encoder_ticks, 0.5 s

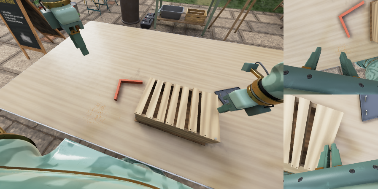R joints 96 58 -79 129 -129 108 7, 441 -214 114, 9 9 -99, 48 -88 -4, 6. L joints 148 66 -115 114 -109 119 -25, 451 330 245, -1 0 -100, -50 -86 1, 49. Torso joints 201. Base. Head 18 57. Camera 196 22 460, 52 17 -84, 31 -95 0
3138,2713,1148,3517,582,3275,2129,6,3726,2794,735,3342,806,3400,1766,49,201,0,0,2048,2252,2695

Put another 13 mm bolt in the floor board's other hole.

3183,2507,1084,3476,690,3514,2202,5,3727,2795,736,3342,807,3400,1766,49,201,0,0,2048,2252,2695
